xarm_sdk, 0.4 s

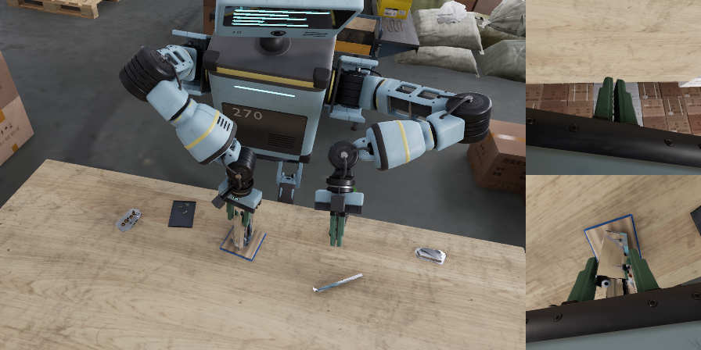R 376 -11 141, 0 0 -100, -28 -96 0, 41. L 487 254 258, 64 11 -76, 7 98 20, 4. Base. Camera 1119 129 1007, -73 -8 -67, -18 98 8
right.set_servo_cartesian([376.4, -10.5, 140.9, 179.9, 0.1, -16.2])
right.set_gripper_position(320)
left.set_servo_cartesian([487.4, 254.2, 258.0, 165.0, 38.4, 166.6])
left.set_gripper_position(31)
base.move(0.0, 0.0, 0.0)

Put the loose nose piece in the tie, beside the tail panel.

right.set_servo_cartesian([375.3, -11.8, 139.8, 179.9, 0.0, -15.9])
right.set_gripper_position(254)
left.set_servo_cartesian([487.4, 254.1, 257.8, 165.0, 38.3, 166.6])
left.set_gripper_position(54)
